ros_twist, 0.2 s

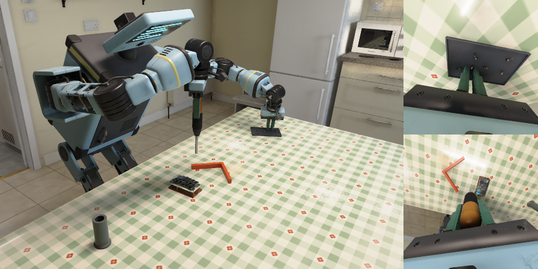R 493 -20 1036, 0 0 -100, 50 -87 0, 34. L 509 590 777, -13 22 -97, -87 -50 0, 8. Base. Camera 1109 -866 1429, -52 74 -41, 81 59 3

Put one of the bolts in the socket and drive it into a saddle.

right_twist: {linear: {x: 0.000, y: 0.000, z: 0.000}, angular: {x: 0.00, y: 0.00, z: 0.00}}
right_gripper: {position: 0.000}
left_twist: {linear: {x: -0.006, y: 0.002, z: 0.000}, angular: {x: 0.00, y: 0.00, z: 0.00}}
left_gripper: {position: 0.010}
cmd_vel: {linear: {x: 0.000, y: 0.000}, angular: {z: 0.00}}
